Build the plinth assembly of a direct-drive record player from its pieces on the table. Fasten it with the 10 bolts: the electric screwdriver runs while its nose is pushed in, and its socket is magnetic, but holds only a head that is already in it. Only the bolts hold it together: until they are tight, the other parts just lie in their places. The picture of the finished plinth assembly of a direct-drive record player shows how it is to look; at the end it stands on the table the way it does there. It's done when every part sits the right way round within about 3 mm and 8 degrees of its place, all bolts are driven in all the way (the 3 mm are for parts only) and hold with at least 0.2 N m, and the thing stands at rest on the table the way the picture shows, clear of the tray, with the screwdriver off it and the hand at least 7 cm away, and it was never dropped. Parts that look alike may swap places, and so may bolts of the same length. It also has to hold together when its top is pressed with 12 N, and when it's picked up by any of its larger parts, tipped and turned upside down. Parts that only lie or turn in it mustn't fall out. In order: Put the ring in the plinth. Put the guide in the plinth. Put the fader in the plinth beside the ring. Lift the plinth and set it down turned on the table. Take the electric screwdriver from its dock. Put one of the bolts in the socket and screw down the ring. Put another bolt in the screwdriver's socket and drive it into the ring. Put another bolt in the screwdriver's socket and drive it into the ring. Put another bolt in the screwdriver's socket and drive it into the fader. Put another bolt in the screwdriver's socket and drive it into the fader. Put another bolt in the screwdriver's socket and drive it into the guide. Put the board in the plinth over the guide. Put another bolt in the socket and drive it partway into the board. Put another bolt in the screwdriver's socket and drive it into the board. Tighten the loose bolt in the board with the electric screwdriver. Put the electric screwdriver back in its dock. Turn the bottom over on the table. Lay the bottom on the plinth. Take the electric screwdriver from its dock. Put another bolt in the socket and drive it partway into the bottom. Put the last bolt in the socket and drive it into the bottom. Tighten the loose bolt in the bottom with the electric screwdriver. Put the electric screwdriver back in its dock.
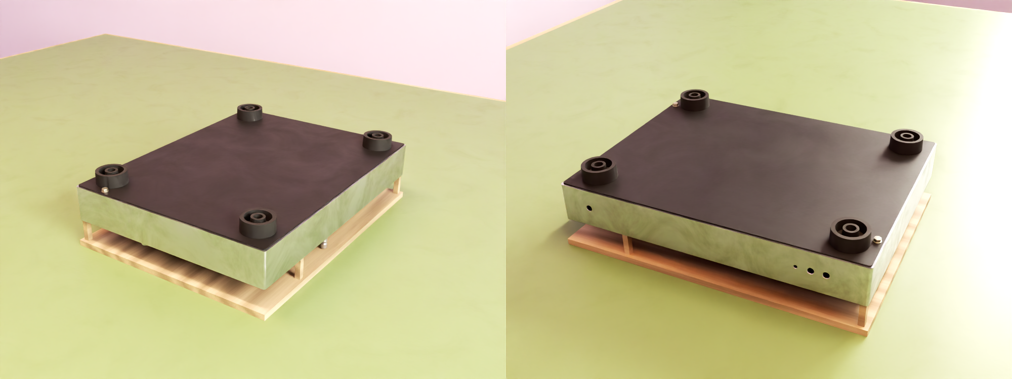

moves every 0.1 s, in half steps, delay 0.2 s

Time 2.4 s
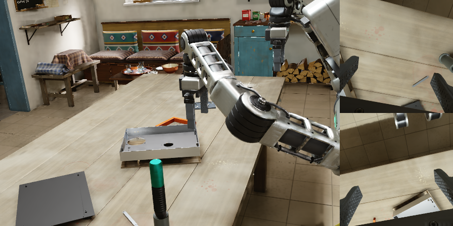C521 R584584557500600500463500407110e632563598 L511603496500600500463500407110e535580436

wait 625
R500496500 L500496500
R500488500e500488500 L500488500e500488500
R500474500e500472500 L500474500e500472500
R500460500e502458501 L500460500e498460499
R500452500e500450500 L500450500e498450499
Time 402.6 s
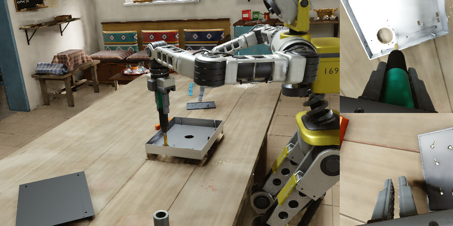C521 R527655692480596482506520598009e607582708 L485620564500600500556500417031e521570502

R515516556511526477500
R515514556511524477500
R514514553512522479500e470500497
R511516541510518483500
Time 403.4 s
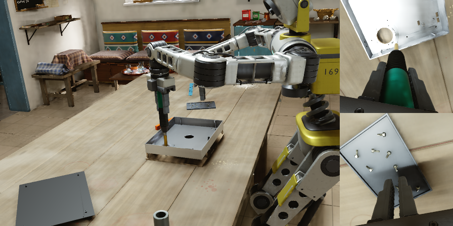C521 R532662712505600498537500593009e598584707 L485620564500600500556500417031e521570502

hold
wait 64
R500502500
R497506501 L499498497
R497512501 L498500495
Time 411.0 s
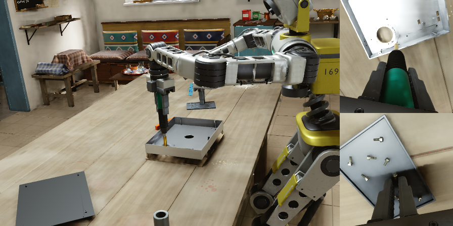C521 R531667712505600498537500593009e595585707 L484621563500600500556500417031e521570502

L503498499497500501500
hold
L499498502
L497500501
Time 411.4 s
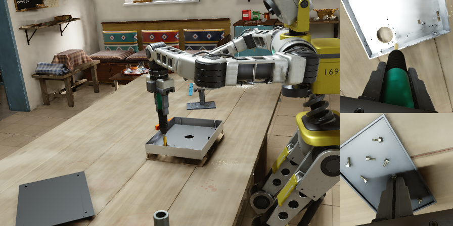C521 R531668712505600498537500593002e595585706 L484621563500600501556500417031e521570502

hold
L500502500
L501500498
hold
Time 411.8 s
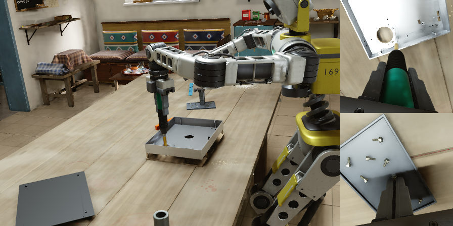C521 R531668712505600498537500593002e595585706 L484621563500600500556500417031e521571502

hold
hold
hold
hold
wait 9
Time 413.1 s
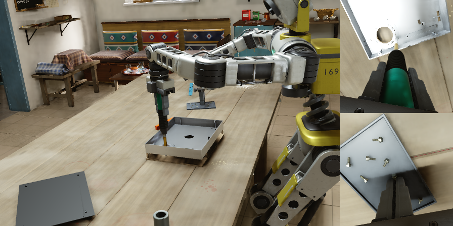C521 R531668712505600498537500593002e595585706 L484621563500600500556500417031e521571502

hold
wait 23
L500500500
hold
L500502500
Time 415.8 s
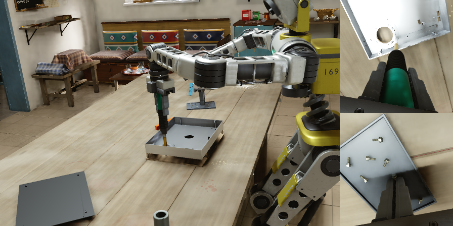C521 R531668712505600498537500593002e595585706 L484621563500600500556500417031e521571502

L498500499
hold
L499500497
hold
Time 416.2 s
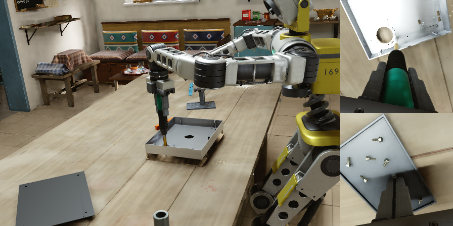C521 R531668712505600498537500593002e595585706 L484622563501600500556500417031e521571502

L502500496
L503500499
L501500503
L498500504
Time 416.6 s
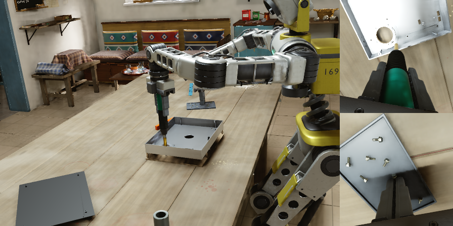C521 R531668712505600498537500593002e595585706 L484622563500600500556501417031e521571501

L497500501
L496500498
L499500497
L501500498
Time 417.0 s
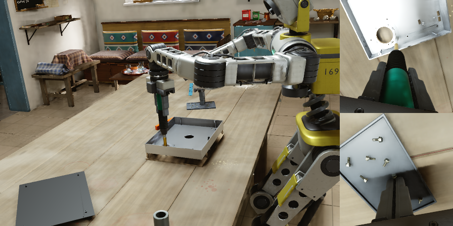C521 R531668712505600498537500593002e595585706 L484622564500600500556499417031e521571502

hold
hold
hold
hold
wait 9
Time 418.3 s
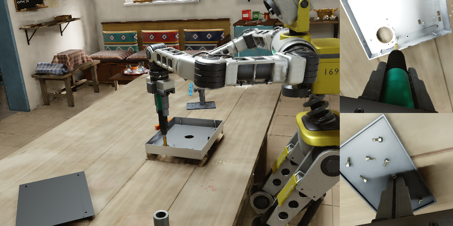C521 R531668712505600498537500593002e595585706 L484622563500600500556500417031e521571502

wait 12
R498490499 L501502498
R496472498499500502500 L501506498
R481462484497494507500 L501508498
R460462463492484516500 L500510500
R446468445490476522500 L498510499
R443470439487474523500
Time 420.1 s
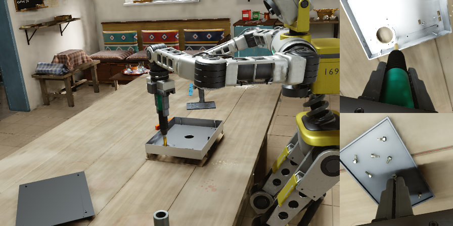C521 R530663711503600497535502594002e596584707 L484622563500600500556500417031e521571502

R443472439486474524500
R447470439488474525500
R452470439488474525500 L500508500
R457470437486474524500
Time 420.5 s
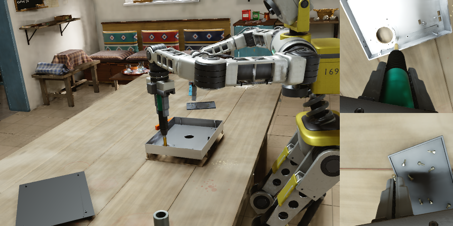C521 R516655697485598486513516598002e595584706 L484622563500600500556500417031e521571502

R461472437486474524500e494496499
R467474435488474525500 L501510498
R473474436488474525500
R479480437486474524500 L498508499
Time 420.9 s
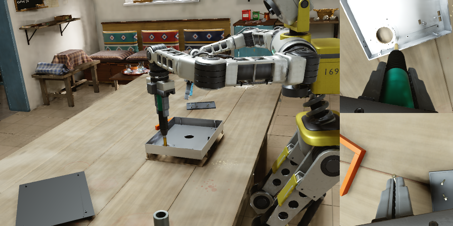C521 R507649684471592473490525596002e593584706 L484622563500600500556500417031e521571502

R479482437486474524500
R481480433488474525500
R484478432488474525500
R487478430486474524500 L498510499
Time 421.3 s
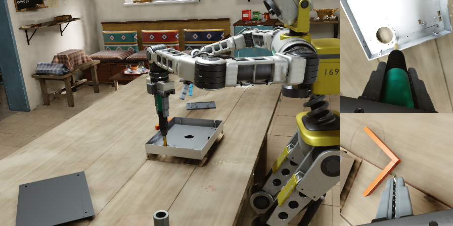C521 R503645671463584460469530590002e593585706 L484622563500600500556500417031e521572502

R491480431487474523500
R495482431489474523500
R502484432488474525500
R503484433486474524500
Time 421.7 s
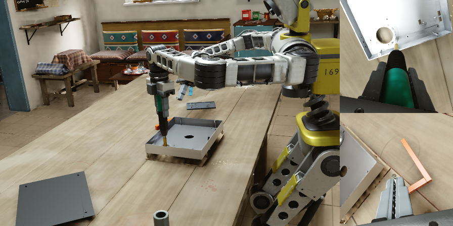C521 R500639654458570443444529577002e592588705 L484623563500600500556500417031e521572502

R506484432486474524500 L500510500
R511486430488472525500
R518488431488472525500e492518494
R522490431486474524500
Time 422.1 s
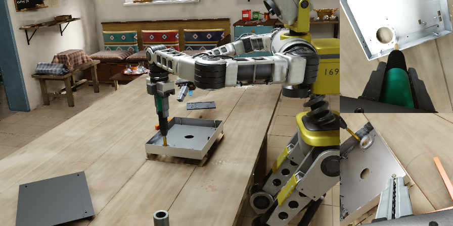C521 R501636641458558430427524564002e591592704 L484623563500600500556500417031e521572502

R526490428487474523500
R529488430489474523500
R531490431488474525500
R530492432489476523500
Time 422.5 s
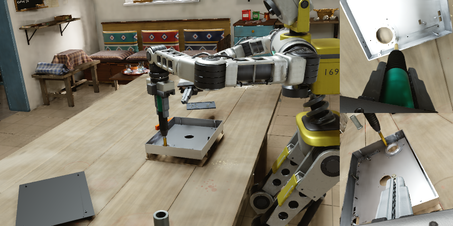C521 R507633624465542416411513543002e589598702 L484623564500600500556500417031e521572502

R525494443490480517500
R517496464492488512500
R508500484497494505500
R503500495
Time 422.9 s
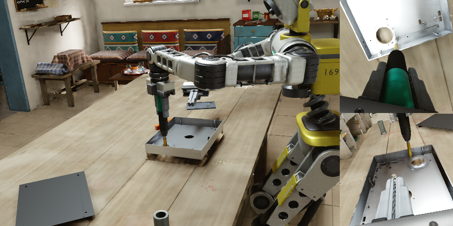C521 R513631611474530408404501528002e587604699 L484623564500600500556500417031e521572502

hold
R500502500500500500500
hold
hold
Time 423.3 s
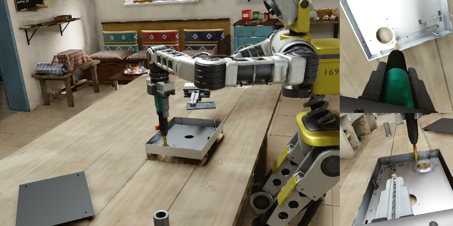C521 R513631610475529408403500526002e587605699 L484623564500600500556500417031e521572502

hold
hold
hold
hold
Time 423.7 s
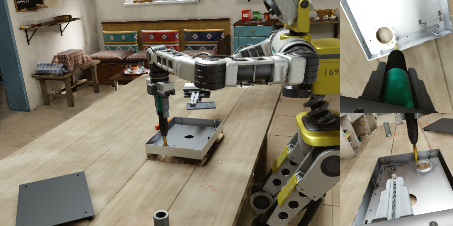C521 R513632610475529408403500526002e587605699 L484623564500600500556500417031e521572502

hold
hold
hold
hold
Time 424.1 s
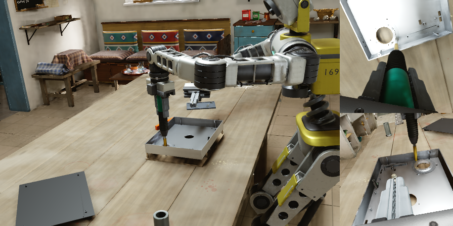C521 R513632610475529408403500526002e587605699 L484623563500600500556500417031e521572502

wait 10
L498506499
L498502499500496500500
L498496499499492502500
L500492500
L500486500
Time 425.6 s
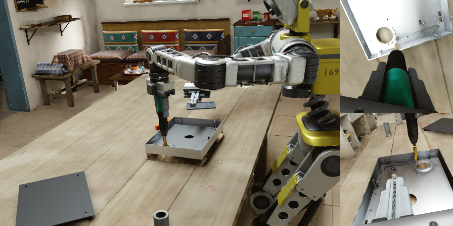C521 R513632610475529408403500526002e587605699 L484622563500600500558500419031e521572502

L498478499
R500498500 L500476500
L500488500
hold
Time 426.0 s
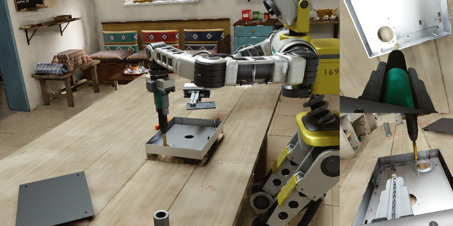C521 R513631610475529408403500526002e587605699 L484620563500600500559500419031e521570502

hold
hold
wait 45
L500484500
L503466504
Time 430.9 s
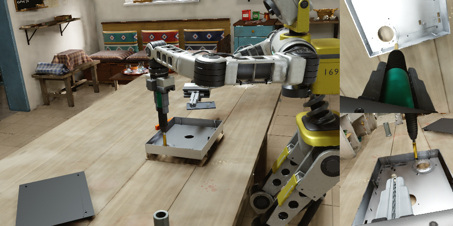C521 R513631610475529408403500526002e587605699 L484619564500600500559500419031e521570502

L506448514
L512436526e500464522
L523434540
L535438552
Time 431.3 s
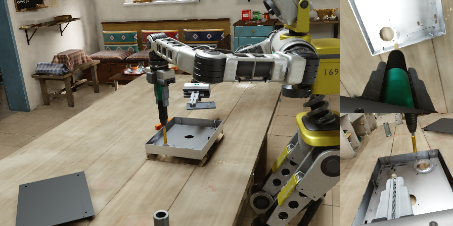C521 R513632610475529408403500526002e587605699 L485609566500600499559500419031e521565505

L541444562
L542448565
L541452566
L542454569
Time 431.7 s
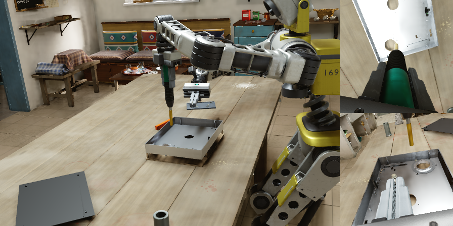C521 R513631610475529408403500526002e587605699 L493597579499600499559500419031e521558514

L543458572e508464557
L545462573e516454559
L545468573
L546476571
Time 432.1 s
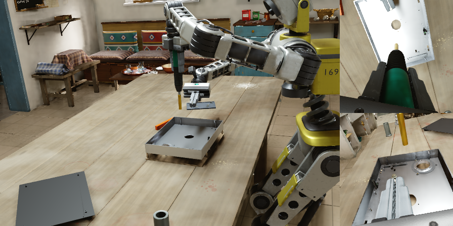C521 R513631610475529408403500526002e587604699 L503588594500600499559500419031e523550527

L539484563
L529492550
L519502529
L509510513
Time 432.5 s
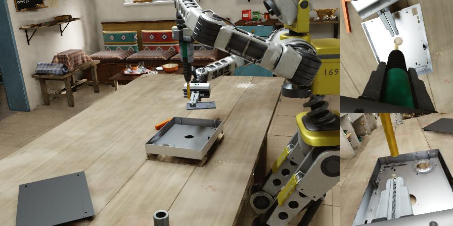C521 R513631610475529408403500526002e587605699 L511585608499600499559500419031e526547540

L503514504
L502514501
L501508498501500498500
L501502498
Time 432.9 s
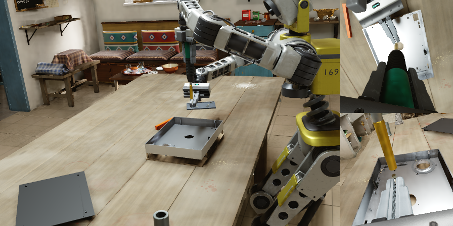C521 R513631610475529408403500526002e587605699 L513588610499600499559500419031e526548541

L500498500
hold
hold
hold
hold
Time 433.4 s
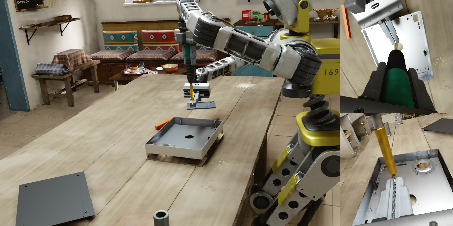C521 R513631610475529408403500526002e587605699 L513589610500600500559500419031e525549540

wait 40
L500500500
L500504500
L500506500
L500504500
hold
L502502501
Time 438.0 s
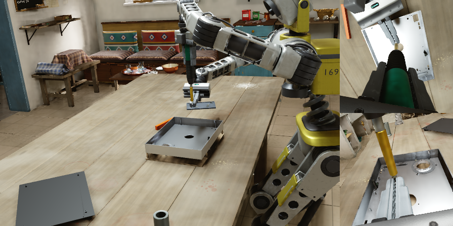C521 R513631610475529408403500526002e587605699 L513590610500600500559500419031e525549540

L502502501500494500500
R500498500 L502502501500480500500e504492497
L502500501500468500500
L500500500500462500500
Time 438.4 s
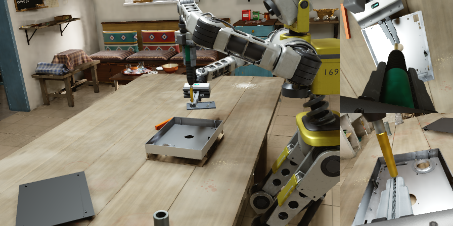C521 R513632610475529408403500526002e587605699 L513590610500600500562500421031e525549540

L500500500500460500500
L501500498500460500500
L501500498500462500500
L501500498500462500500
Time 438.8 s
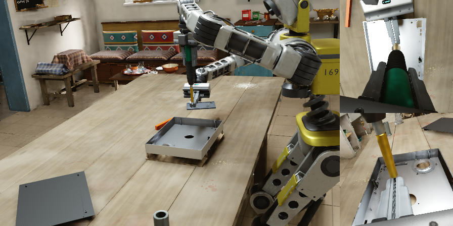C521 R513632610475529408403500526002e587605699 L513590610500600500582500442031e526547540

L500500500500462500500
L500498500500462500500
L500498500500462500500
L500498500500462500500
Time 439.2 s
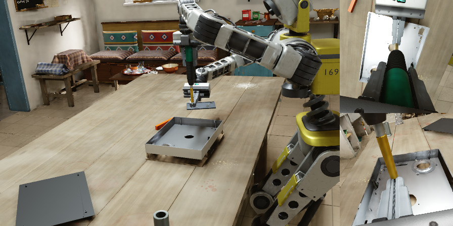C521 R513631610475529408403500526001e587605699 L513591610500600500595500468031e526547540

L498498499500462500500
L498498499500462500500
L500498500499462502500
L500498500499462502500
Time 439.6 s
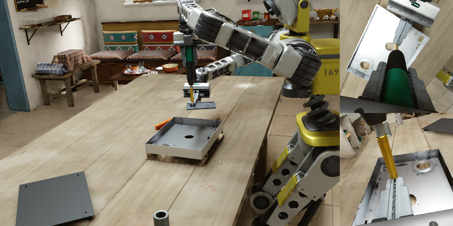C521 R513631610475529408403500526002e587605699 L513591610501600500600499497031e527545539

L501498498499462502500
L501496498499462502500
L500496500497462501500
L498498499498460499500e507488503
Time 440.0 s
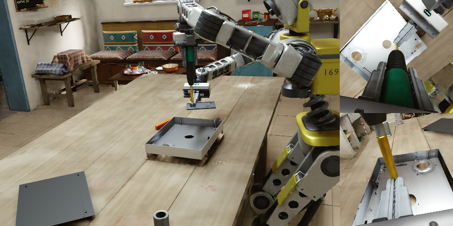C521 R513631610475529408403500526001e587605699 L513591610500600500597500525031e527544539

L498500499500466500500
hold
L500498500499496502500
hold
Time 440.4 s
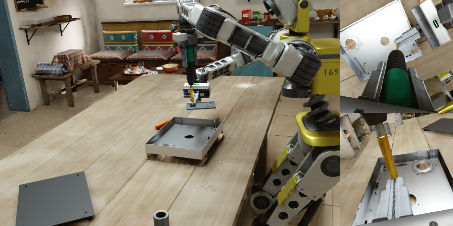C521 R513631610475529408403500526001e587605699 L513591610501600500587499549031e528543539

hold
hold
hold
hold
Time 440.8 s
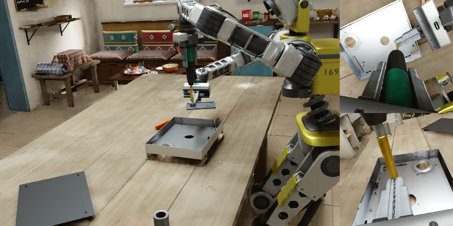C521 R513631610475529408403500526001e587605699 L513591610500600500587500550031e528542540

hold
hold
hold
hold
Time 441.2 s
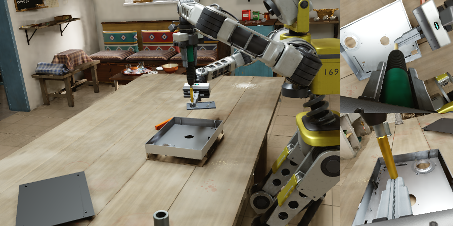C521 R513631610475529408403500526001e587605699 L513591610500600500587500550031e528542540

hold
hold
hold
hold
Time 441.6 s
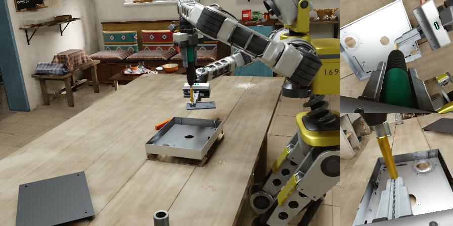C521 R513631610475529408403500526001e587605699 L513591610500600500587500550031e528542540

hold
hold
hold
hold
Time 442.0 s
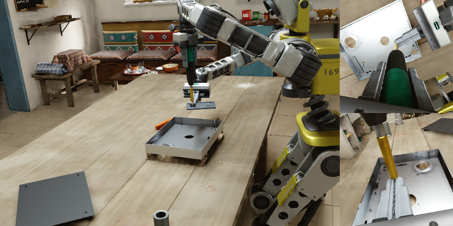C521 R513631610475529408403500526001e587605699 L513591610500600500587500550031e528542540

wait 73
R502500501500500500514
R502500501500500500507
R500500500
hold
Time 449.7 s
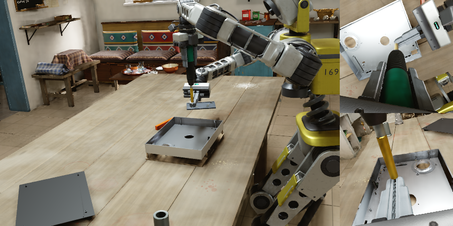C521 R513631610475529408403500526016e587604699 L513591610500600500587500550031e528542540

hold
hold
R502500510 L499492497
R505500527 L494482495
R498502541501508494500 L479488483
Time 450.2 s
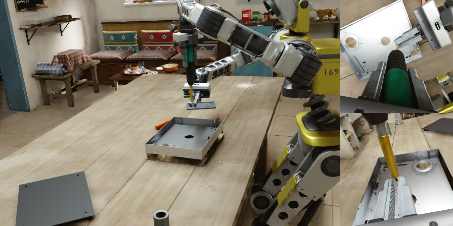C521 R513631610475529408403500526007e587605699 L513591610500600500587500550031e528542540

R485504550501518485500 L459512465
R473504551501524479500 L444532451
R468504553502528477500 L437536447
R468504553503530475500 L436536445
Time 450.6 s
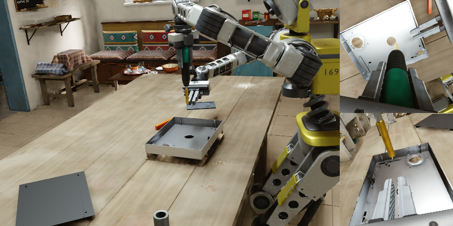C521 R512632619469532410406507535007e591602701 L506591604500600500587500550031e527543537

R468504553503530475500 L436534445
R468504553504528478500 L436534445
R472504553504528478500 L434534448
R477506553503530475500 L436534449
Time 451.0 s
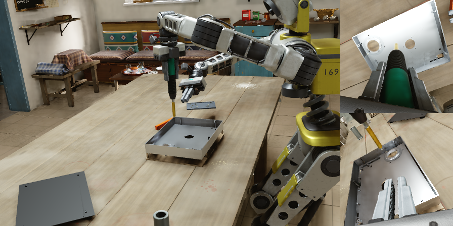C521 R504633632456541420421524556007e593596704 L490601591500600500587500550031e523550527

R481510553503530475500 L437536447
R484512552502528477500 L447540454
R486512553502530477500e504472506 L462548468
R489510550503530475500 L478546485
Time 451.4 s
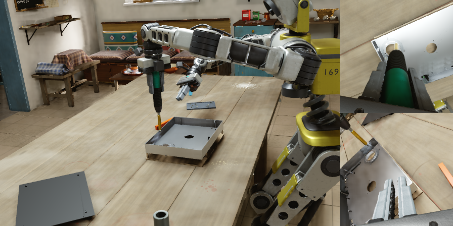C521 R499635644448552432440535572007e594591705 L477609580500600500587500550031e521557523

R492510549503528475500 L491536496
R495512551503528475500 L497524501
R497514552502530477500 L500518500
R498516550502530477500 L500510500
